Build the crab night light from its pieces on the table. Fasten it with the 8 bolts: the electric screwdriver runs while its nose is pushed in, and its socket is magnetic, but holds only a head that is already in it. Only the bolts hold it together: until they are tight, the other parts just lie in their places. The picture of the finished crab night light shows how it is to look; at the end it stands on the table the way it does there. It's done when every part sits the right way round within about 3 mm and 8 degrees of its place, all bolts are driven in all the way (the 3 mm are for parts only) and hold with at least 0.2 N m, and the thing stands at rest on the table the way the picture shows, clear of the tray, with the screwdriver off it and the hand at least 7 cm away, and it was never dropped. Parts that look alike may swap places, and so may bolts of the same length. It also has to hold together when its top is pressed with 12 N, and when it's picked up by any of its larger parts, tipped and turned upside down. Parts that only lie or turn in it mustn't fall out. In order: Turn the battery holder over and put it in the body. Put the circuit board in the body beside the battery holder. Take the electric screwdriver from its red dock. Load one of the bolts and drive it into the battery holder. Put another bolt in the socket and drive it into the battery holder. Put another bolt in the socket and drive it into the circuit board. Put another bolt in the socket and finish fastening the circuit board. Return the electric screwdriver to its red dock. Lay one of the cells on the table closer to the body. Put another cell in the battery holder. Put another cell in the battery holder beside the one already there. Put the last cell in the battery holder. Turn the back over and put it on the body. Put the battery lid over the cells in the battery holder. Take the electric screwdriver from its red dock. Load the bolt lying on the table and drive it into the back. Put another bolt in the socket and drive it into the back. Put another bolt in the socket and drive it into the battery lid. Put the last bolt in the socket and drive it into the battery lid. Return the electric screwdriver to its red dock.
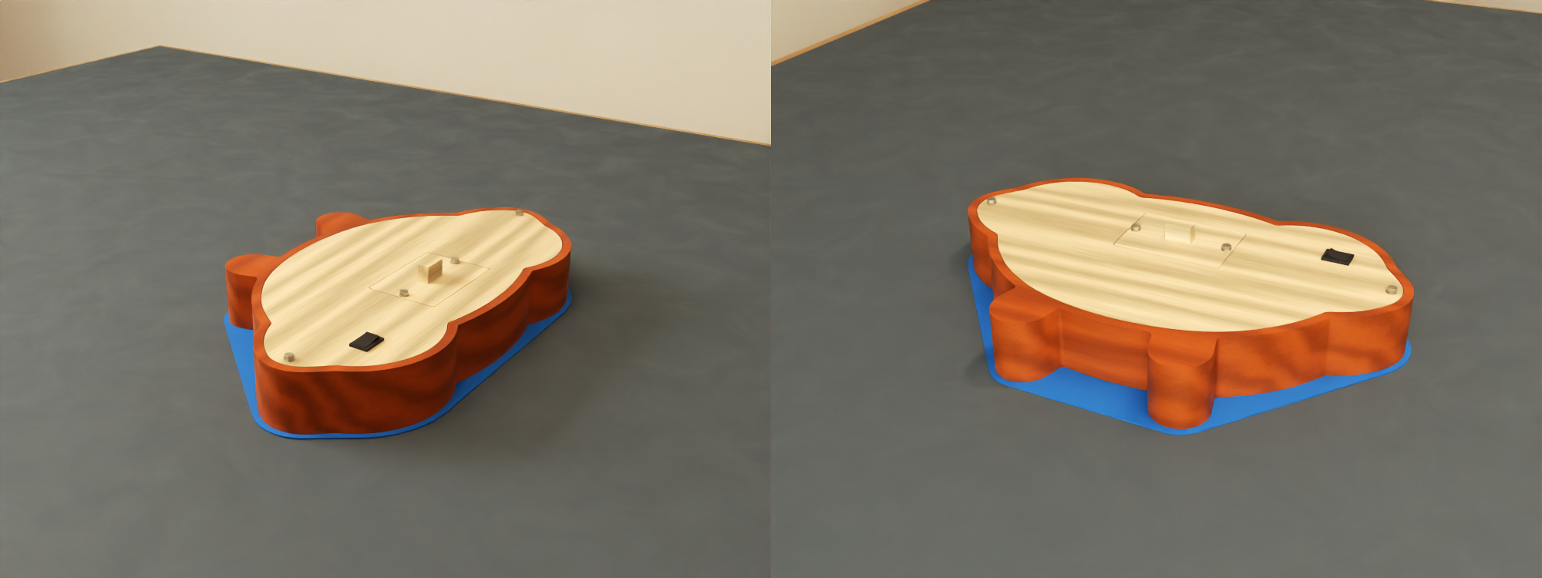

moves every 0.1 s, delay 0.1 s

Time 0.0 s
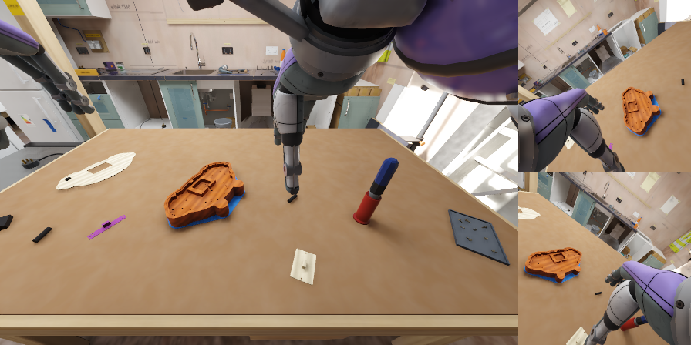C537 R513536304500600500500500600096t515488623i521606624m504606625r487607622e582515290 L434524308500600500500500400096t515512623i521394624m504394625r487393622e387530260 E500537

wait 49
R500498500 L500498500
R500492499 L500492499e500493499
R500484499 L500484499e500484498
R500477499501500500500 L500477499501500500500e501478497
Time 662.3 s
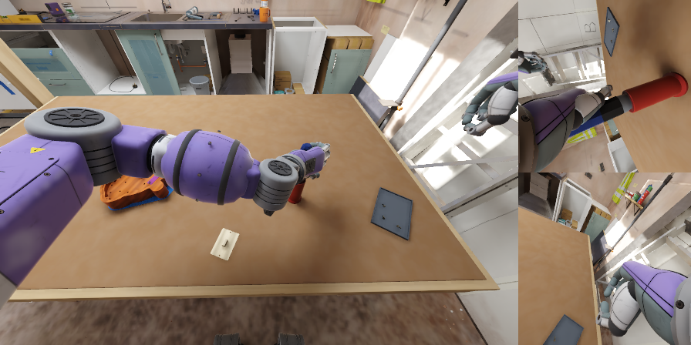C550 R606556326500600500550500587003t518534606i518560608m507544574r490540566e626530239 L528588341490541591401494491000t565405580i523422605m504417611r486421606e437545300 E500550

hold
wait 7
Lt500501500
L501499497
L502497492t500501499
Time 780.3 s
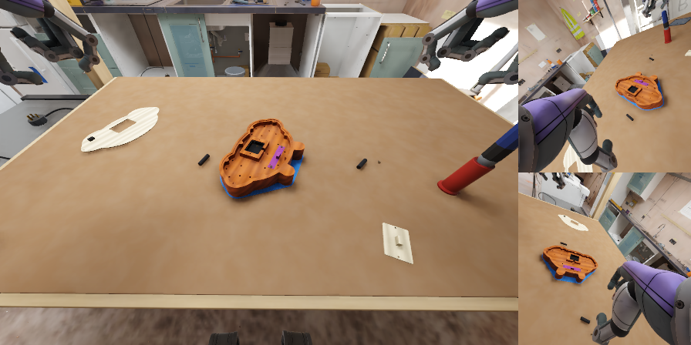C550 R571529319500600500436500577031t515516608i516579608m507544574r490540566e618526252 L426529318500600500436500423029t516484607i516422608m506456574r490460566e377517245 E500550

hold
hold
hold
hold
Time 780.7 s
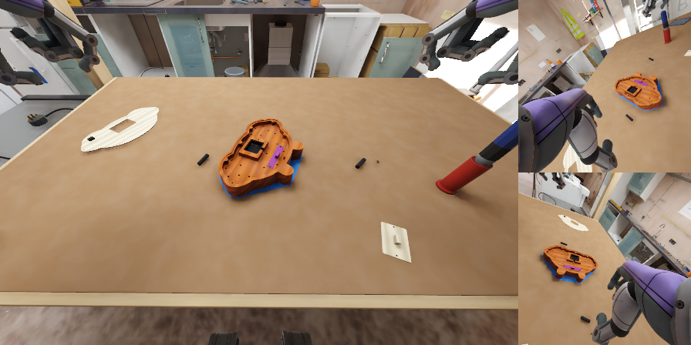C550 R574528319500600500436500577031t515516608i516579608m507544574r490540566e621526252 L429529319500600500436500424029t516484607i516422608m506456574r490460566e379516246 E500550

hold
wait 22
R499502500500499500500t500498501i500501502
R498506501498496500500
R497511503497492499500
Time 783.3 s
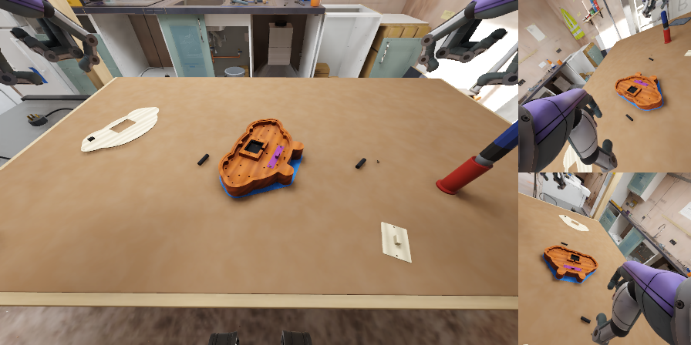C550 R574529319500600499435500576032t515515608i516580609m507544574r490540566e621526252 L429529319500600500436500424029t516484607i516422608m506456574r490460566e379516246 E500550

R495516505496488498500
R493519506495485498500
R492521506494484498500
R492522506494484499500
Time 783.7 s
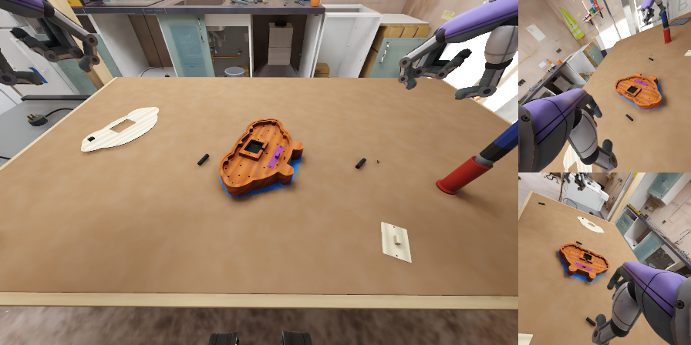C550 R571536321503600493422507562033t515514609i516580610m507544574r490540566e619528257 L429529319500600500436500423029t516484607i516422608m506456574r490460566e379516246 E500550

R492523505494483499500
R493523505495483499500
R493524505495482500500
R494523505495482501500
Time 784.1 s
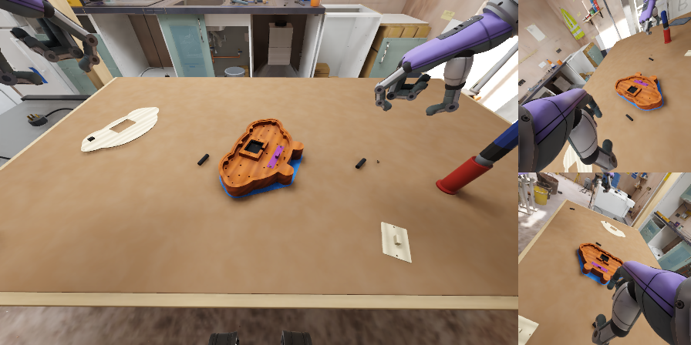C550 R568546323507599486409512540033t515514609i516580610m507544574r490540566e614532264 L429529319500600500436500424029t516484607i516422608m506456574r490460566e379516246 E500550

R495523505495483501500
R495523504496483501500
R495523503497482502500
R497523503497483502500e490506511
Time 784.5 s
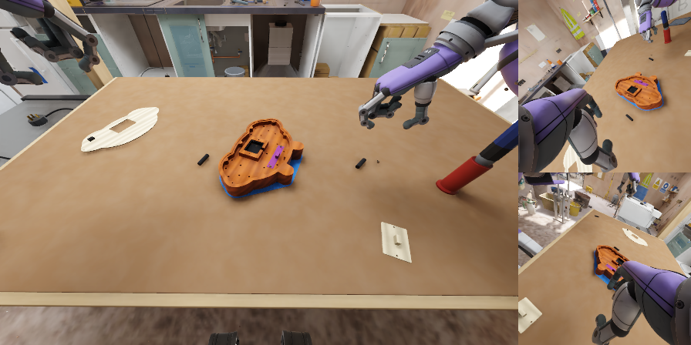C550 R566556325509598481402512513033t515514609i516580610m507544574r490540566e609536270 L429529319500600500436500423029t516484607i516422608m506456574r490460566e379516246 E500550

R498524503497483503500
R498523504498483504500
R499523504499483504500e489503510
R500523505499483504500e491499509
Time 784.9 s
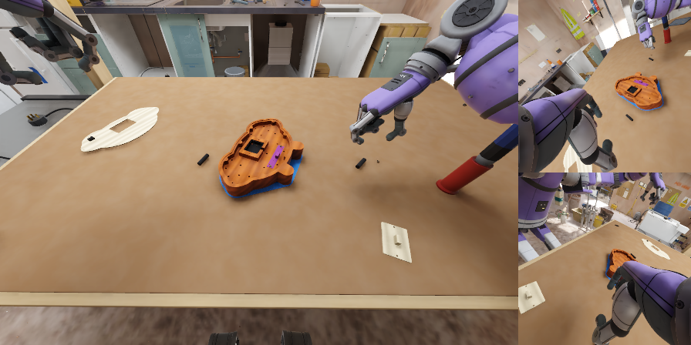C550 R565567326509598480401506486033t515514609i516580610m507544574r490540566e604540275 L429528319500600500436500424029t516484607i516422608m506456574r490460566e379516247 E500550

R503522506500483504500e491498510
R506521507501483505500
R508519508503483505500e489500509
R510518508504483505500
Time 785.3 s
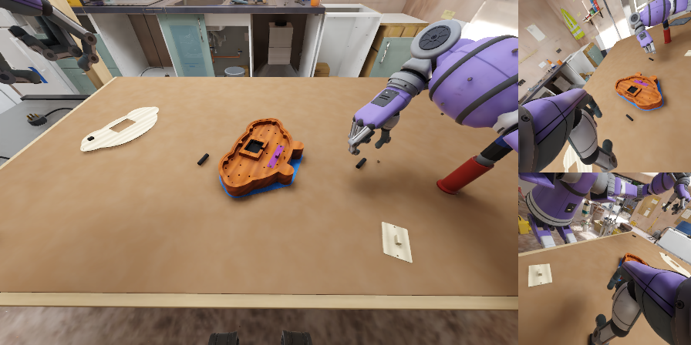C550 R568573332507598483408499461033t515514609i516580610m507544574r490540566e603536283 L431525321500600500436500423029t516484607i516422608m506456574r490460566e382513248 E500550

R512514510506483505500e491494508
R514511511507484504500
R515506513508485504500e492491508
R513506511507487503500
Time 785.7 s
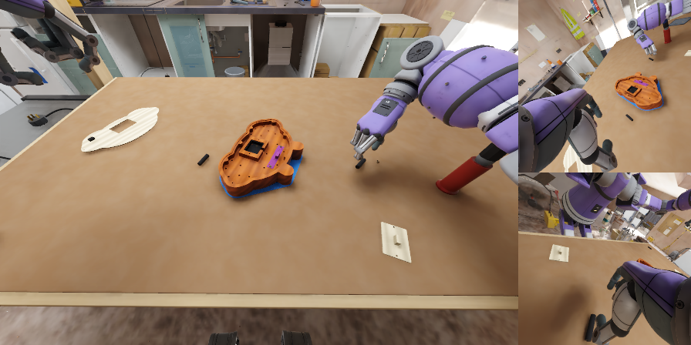C550 R572582333502600492420497440033t515514609i516580610m507544574r490540566e596538283 L429529319500600500436500424029t516484607i516422608m506456574r490460566e379516246 E500550

R510508509506491502500
R507512506504495501500
R503514503
R500512501
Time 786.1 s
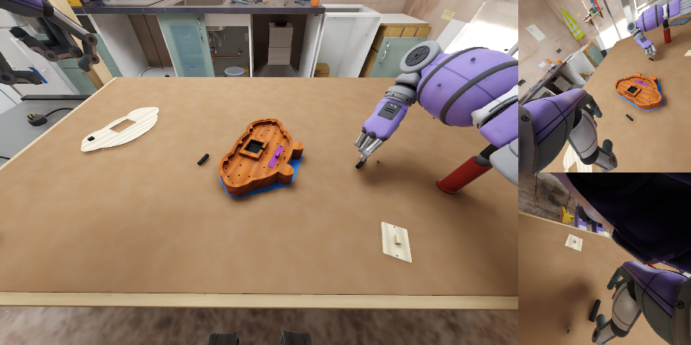C550 R576586337500600500427500431033t515514609i516580610m507544574r490540566e593537285 L429528319500600500436500424029t516484607i516422608m506456574r490460566e379516247 E500550

R500507500
hold
hold
hold
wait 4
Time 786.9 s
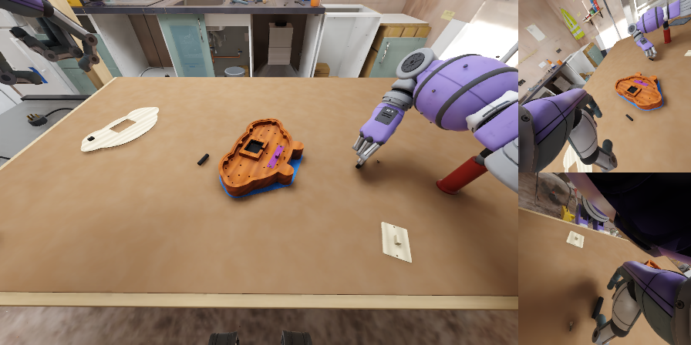C550 R576588337500600500427500431033t515514609i516580610m507544574r490540566e593539285 L429528319500600500436500424029t516484607i516422608m506456574r490460566e379516247 E500550

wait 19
R500505500
R500510500
R500512500
R500511500
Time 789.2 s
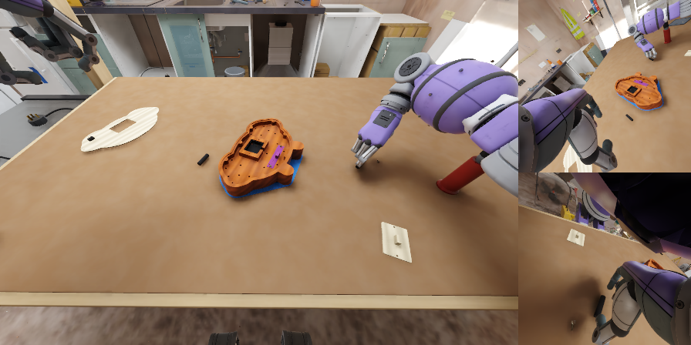C550 R576591337500600500427500431033t515514609i516580610m507544574r490540566e592540285 L429528319500600500436500424029t516484607i516422608m506456574r490460566e379516247 E500550

R500510500
R500509501
R500506501
R500502500
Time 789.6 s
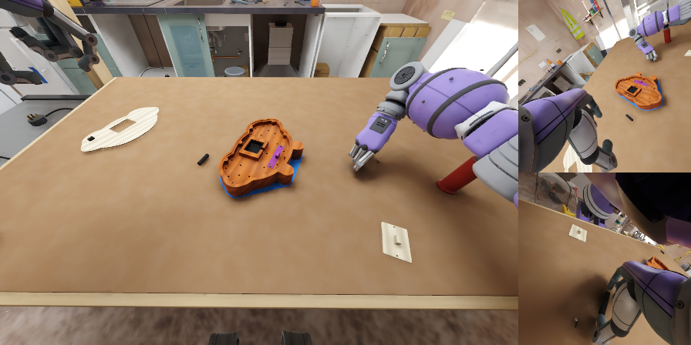C550 R576595337500600500427500431033t515514609i516580610m507544574r490540566e591542286 L429528319500600500436500424029t516484607i516422608m506456574r490460566e379516247 E500550

hold
Rt501505498i501495498
hold
Rt501505498
Rt500503499i500496499
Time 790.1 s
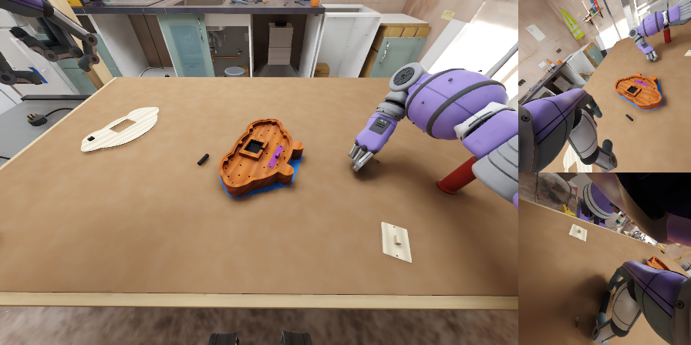C550 R576596337500600500427500431028t516517607i516576608m507544574r490540566e591542286 L429528319500600500436500424029t516484607i516422608m506456574r490460566e379516247 E500550

Rt500504500i500495500
Ri500495500
Rt500499500i500499500
Rt500502499i500498499m500500499r500500499
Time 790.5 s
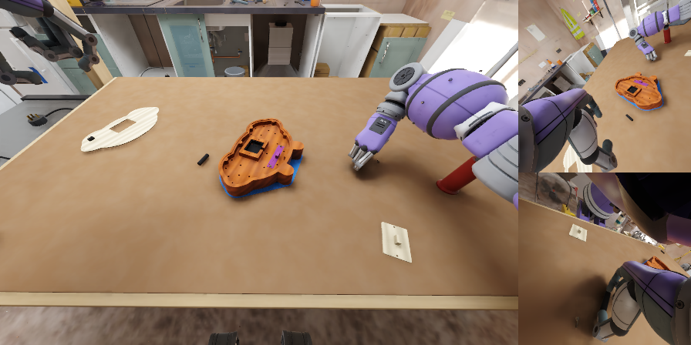C550 R576596337500600500427500431024t516520607i516573608m507544574r490540566e591542286 L429528319500600500436500424029t516484607i516422608m506456574r490460566e379516247 E500550

Rm500500497r500500497
Rt500504499i500497499
Rt501504499i501496499m500500497r500500497
Rm500500497r500500497
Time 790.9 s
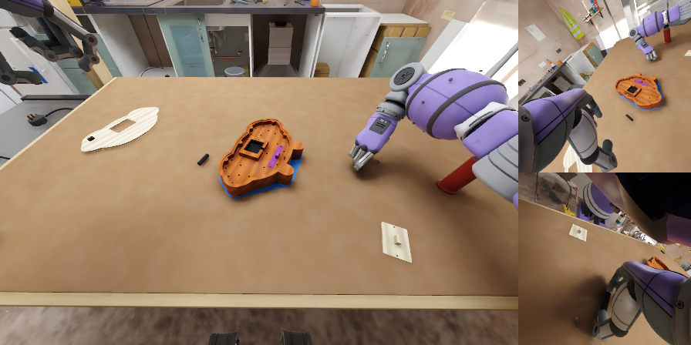C550 R576596337500600500427500431023t516520606i517572607m507544572r490540564e591542286 L429528319500600500436500424029t516484607i516422608m506456574r490460566e379516247 E500550

Rm500500497
Rt500503499i500496499m500500497r500501498
Rr500501498
hold
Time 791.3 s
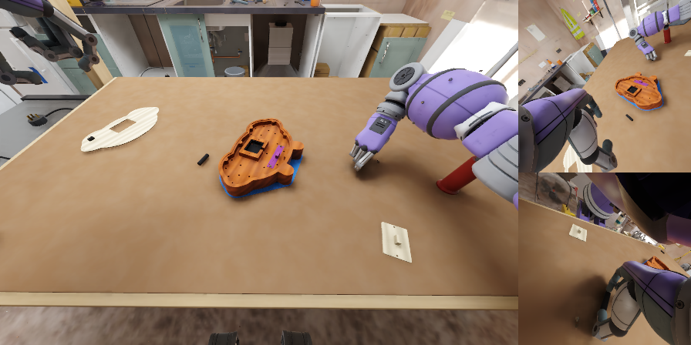C550 R576596337500600500427500431023t517520607i517572607m507544568r490540560e591542286 L429528319500600500436500424029t516484607i516422608m506456574r490460566e379516247 E500550

Rr500501499
hold
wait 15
Rt499503499
hold
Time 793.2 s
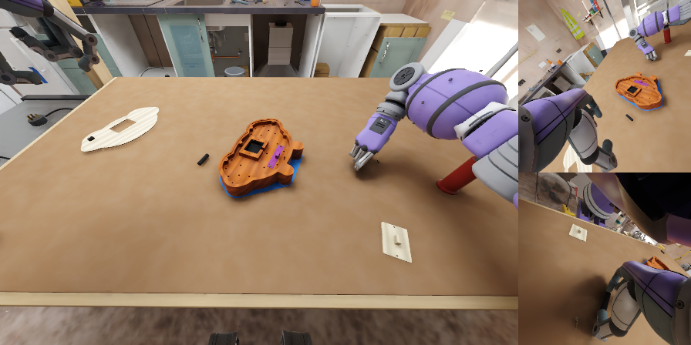C550 R576596337500600500427500431023t517520607i517572608m507544567r490542559e591542286 L429528319500600500436500424029t516484607i516422608m506456574r490460566e379516247 E500550

hold
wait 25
Lt500501500i500499499
R500497500 L504501502501501498500t500502501i500499500
R500492500 L510502504501502496500
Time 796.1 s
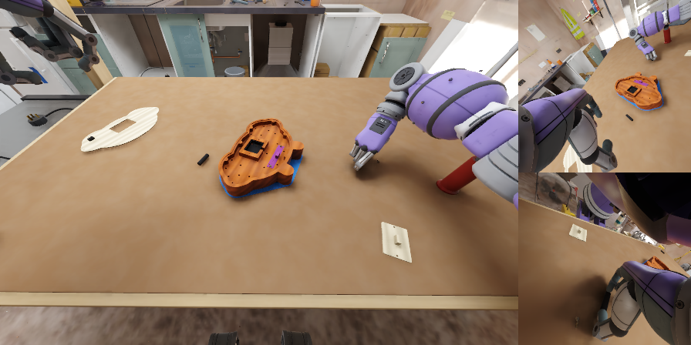C550 R576596337500600500427500431023t516520607i517572608m507544567r490542559e591542286 L429528319500600500436500424029t516484607i516422608m506456574r490460566e379516247 E500550

R500484500 L518503508502504492500
R500478500 L526505511504506489500
R496476500502499501500 L530506513505507487500
R490478498504497503500e511490494 L534507514504508486500
